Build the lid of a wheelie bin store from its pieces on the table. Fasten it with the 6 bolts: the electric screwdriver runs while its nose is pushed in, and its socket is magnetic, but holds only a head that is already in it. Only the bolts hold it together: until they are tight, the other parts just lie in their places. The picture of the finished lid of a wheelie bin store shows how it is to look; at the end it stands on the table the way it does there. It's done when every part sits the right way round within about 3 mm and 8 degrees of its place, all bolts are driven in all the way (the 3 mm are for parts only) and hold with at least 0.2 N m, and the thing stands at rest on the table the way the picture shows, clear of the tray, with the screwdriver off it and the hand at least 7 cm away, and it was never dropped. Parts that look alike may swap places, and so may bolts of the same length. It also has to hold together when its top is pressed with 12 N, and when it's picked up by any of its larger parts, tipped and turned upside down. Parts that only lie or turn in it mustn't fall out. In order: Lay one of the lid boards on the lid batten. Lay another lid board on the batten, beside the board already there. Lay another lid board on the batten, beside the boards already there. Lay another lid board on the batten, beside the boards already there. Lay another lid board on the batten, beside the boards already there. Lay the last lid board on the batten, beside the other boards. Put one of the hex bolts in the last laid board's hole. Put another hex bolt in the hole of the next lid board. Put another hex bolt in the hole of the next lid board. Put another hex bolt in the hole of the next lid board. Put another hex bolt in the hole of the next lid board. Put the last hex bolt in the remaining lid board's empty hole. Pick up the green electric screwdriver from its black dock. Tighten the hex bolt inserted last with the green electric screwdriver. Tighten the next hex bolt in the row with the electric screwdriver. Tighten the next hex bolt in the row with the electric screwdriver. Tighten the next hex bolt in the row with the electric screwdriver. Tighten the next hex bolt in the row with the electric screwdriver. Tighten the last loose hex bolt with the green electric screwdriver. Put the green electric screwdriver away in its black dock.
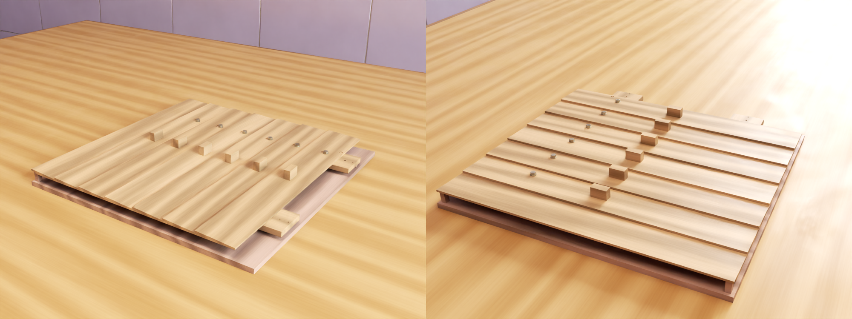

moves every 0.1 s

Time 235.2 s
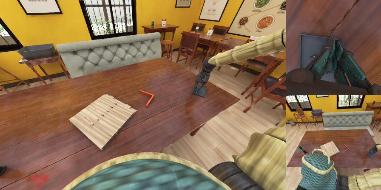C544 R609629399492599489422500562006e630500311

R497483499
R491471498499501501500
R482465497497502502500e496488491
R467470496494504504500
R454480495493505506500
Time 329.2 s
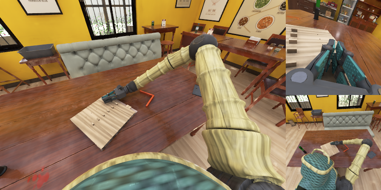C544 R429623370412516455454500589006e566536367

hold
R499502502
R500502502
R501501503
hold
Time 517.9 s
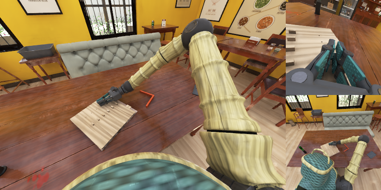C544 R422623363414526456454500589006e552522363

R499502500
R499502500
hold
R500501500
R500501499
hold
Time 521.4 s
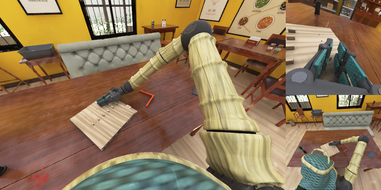C544 R422624363414525456454500589015e552523363

hold
hold
hold
hold
hold
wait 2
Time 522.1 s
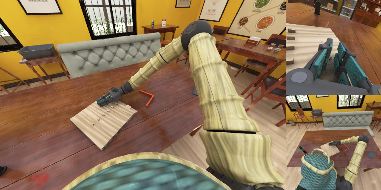C544 R422624363414525456454500589015e552523363

hold
hold
hold
hold
hold
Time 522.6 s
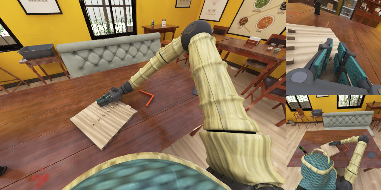C544 R422624363414525456454500589015e552523363

hold
hold
hold
hold
hold
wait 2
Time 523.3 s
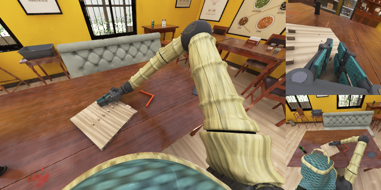C544 R422624363414525456454500589015e552523363

hold
hold
hold
hold
hold
hold
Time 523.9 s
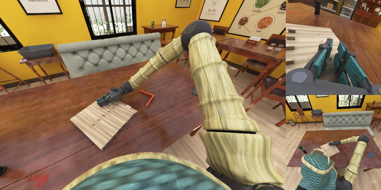C544 R422624363414525456454500589015e552523363

hold
hold
hold
hold
hold
hold
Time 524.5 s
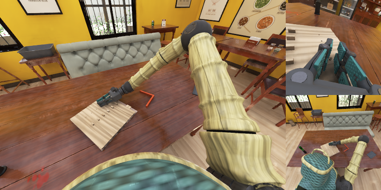C544 R422624363414525456454500589015e552523363

hold
hold
hold
hold
hold
hold
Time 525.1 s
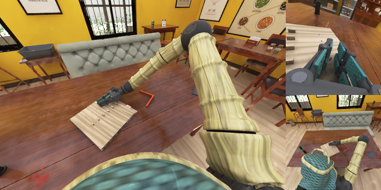C544 R422624363414525456454500589015e552523363

hold
hold
hold
hold
hold
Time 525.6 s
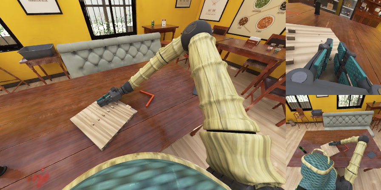C544 R422624363414525456454500589015e552523363

hold
hold
hold
hold
hold
hold
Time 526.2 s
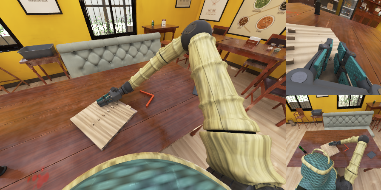C544 R422624363414525456454500589015e552523363

hold
hold
hold
hold
hold
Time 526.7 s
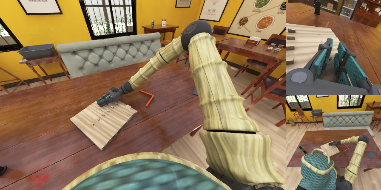C544 R422624363414525456454500589015e552523363

hold
hold
hold
hold
hold
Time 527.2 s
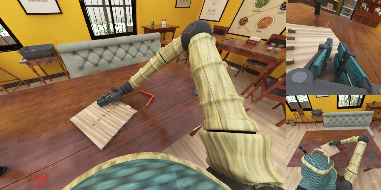C544 R422624363414525456454500589015e552523363

hold
hold
hold
hold
hold
hold
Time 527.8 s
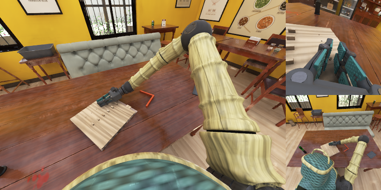C544 R422624363414525456454500589015e552523363

hold
hold
hold
hold
hold
hold
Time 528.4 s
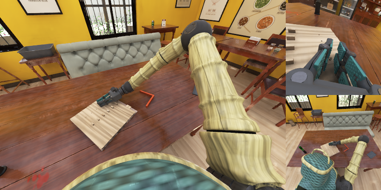C544 R422624363414525456454500589015e552523363

hold
hold
hold
hold
hold
hold
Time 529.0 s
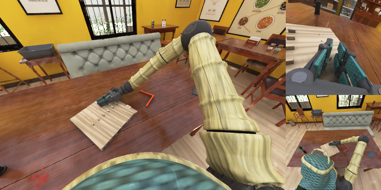C544 R422624363414525456454500589015e552523363

hold
R500499499
R502493500
R506484502501500499500
R512474505
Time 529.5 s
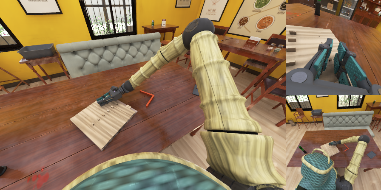C544 R423621363414526456454500589015e553520362

R521472507501501498500
R534481510502501496500
R545491512503502494500
R548497512504502492500e520470480
R548499512504502492500
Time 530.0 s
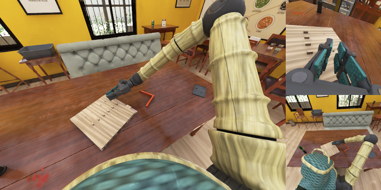C544 R443612368415535460457500590015e565505352

R547500513504502492500
R549502513504502491505
R549500513504502491500
R548499512503502492500e509477478
R548501512503502491500
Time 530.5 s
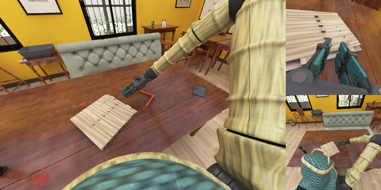C544 R466612374419548466461500592020e574493341

R548502513503502491500
R549500514504502491500
R549500513504502491500
R548500512503502491500
R548501512503502491500
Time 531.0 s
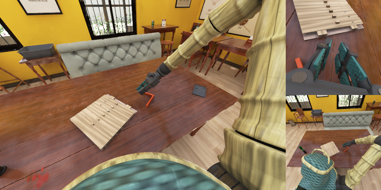C544 R493612381426562473465500594020e579483331

R549502513503502491500
R550502513503502491500
R550502513503502491500
R549501514503502491500
R549502514503502491500
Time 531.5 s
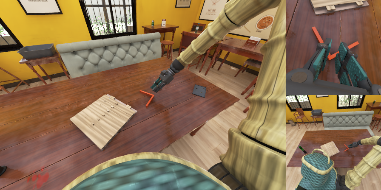C544 R522612388436574480470500595020e581478324

R549502514502502491500
R550502513502502490500
R550501513503502490500
R550501513503502491500
R550501514503502491500
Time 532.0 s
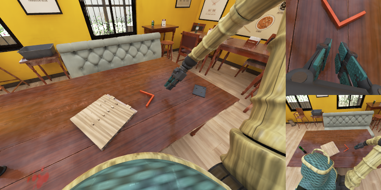C544 R546613393447583486474500596020e581475321

R549502515502502491500
R548501515502503490500
R549502514502503490500
R550501514502502490500
R550502514502502491500
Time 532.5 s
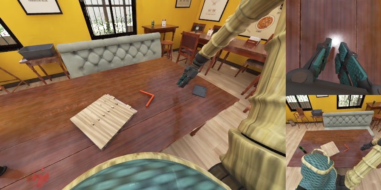C544 R576614401462592491479500598020e580476322

R550502514502502491500
R550502515502502490500
R550502515502502490500
R548504515502503491500
R543510513502503492500
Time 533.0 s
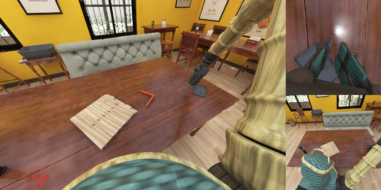C544 R603615408476597495483500599020e581480327

R533520509502501493500
R521526505501501495500
R509523502
R501515501
R499506501
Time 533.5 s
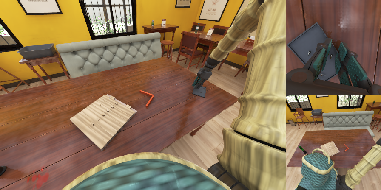C544 R613625411482598497485500599020e584487333

R499501500
hold
hold
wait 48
R499500500500500500494
R499502500
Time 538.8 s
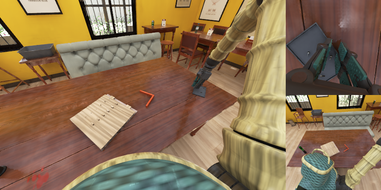C544 R612626411482598497485500599014e583487334

R498505500
R498505500
R499504500
hold
R500501500
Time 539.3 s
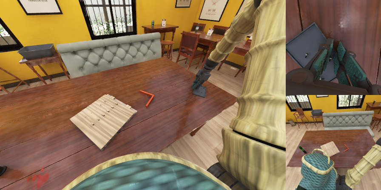C544 R612629411482598497485500599014e584489335

hold
R499500499500499500496
R500499497500494500500
R501499496500488500500
R502499495500484500500
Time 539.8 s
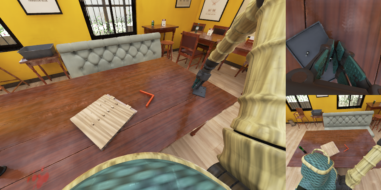C544 R612629410483598495473500596010e585489334

R502500495500484500500
R501500495500484500500
R501500495500484500500
R500499496500490500500
hold
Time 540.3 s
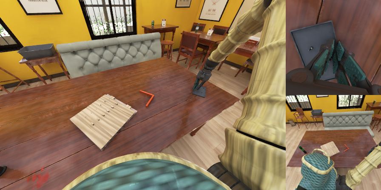C544 R613629408484598491451500587010e589489332

R499499499500499499500
hold
R500500500500500500500
hold
R500501499
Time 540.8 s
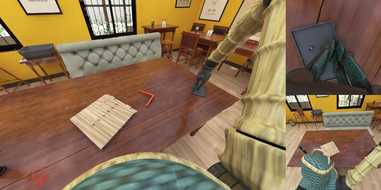C544 R613629408485598491450500587010e589489333

R499501499
R500501499
R500502500
R500502500
R500500500
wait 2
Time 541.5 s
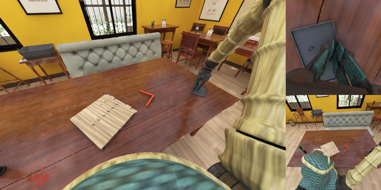C544 R613630408485598491451500587010e589489333

R499500500
hold
hold
R499500500500500500495
R499500500500500500495
R500500500500500500495
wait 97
R499499500
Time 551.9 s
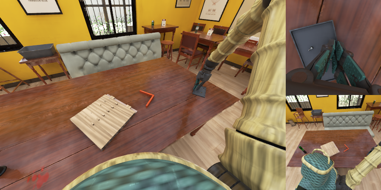C544 R613630408485598491451500587006e589489333

R499494500
R499487499
R495476498500500501500
R488467496499500502500
R474469492498499503500
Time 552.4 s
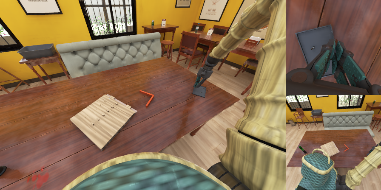C544 R612622407484598491451500587006e587484328

R461477489497499505500
R453487487495499506500
R451494486495499507500
R451497486495499508500
R451497486496499508500
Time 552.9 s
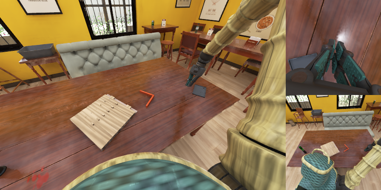C544 R587614401473595484449500586006e580477324

R450497485495499507500
R449497485495499507500
R450497486495499508500
R451497486496500508500
R451498486496499508500
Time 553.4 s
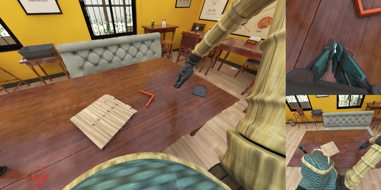C544 R561612393462589476448500585006e576475323

R449499486495499508500
R449499487495499508500
R449499487495499507500
R449498486495499507500
R448498486495500508500
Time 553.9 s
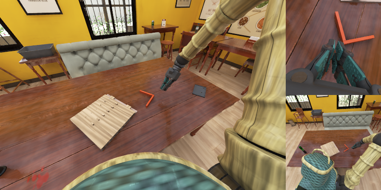C544 R534611386451581468445501584006e572475325

R449499486495500508500
R450500485496499508500
R450500486496499508500
R450499486495499507500
R449499485495499507500
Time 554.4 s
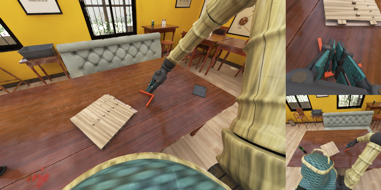C544 R507611379442571460444501583006e568478329

R448500485495500508500
R449500485495500508500
R451500486495500508500
R450499486495499507500
R451498487495499507500
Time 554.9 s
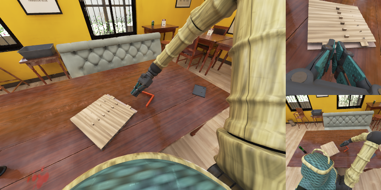C544 R480611372435559453442501582006e563484336

R451499487495500508500
R452500487495500508500
R451500487495500507500
R450500487495500507500
R450499486495500507500
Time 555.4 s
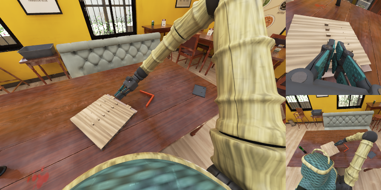C544 R456610365429548448441501581006e555493345

R451499486495500507500e481519516
R451499486495500507500
R452500486495500508500
R453501486495500508500
R454503487495500507500
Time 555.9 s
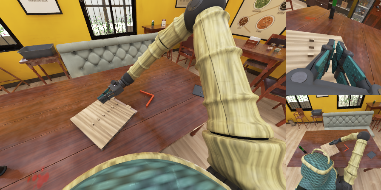C544 R430610358425533443440500580006e545505353

R462511491497500505500e478525513
R475520494498500503500
R489521497
R497518499
R500510500
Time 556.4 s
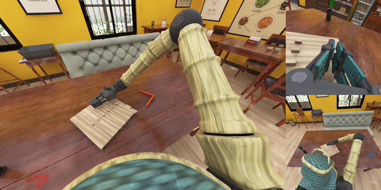C544 R416619354424526441439500579006e537516359

R500504500
hold
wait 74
R500501500
R500502501
R501504502
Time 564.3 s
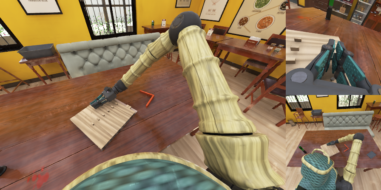C544 R416620355423526441439500579006e537517360

R501504501
R500503500
R499502500
R499502500
hold
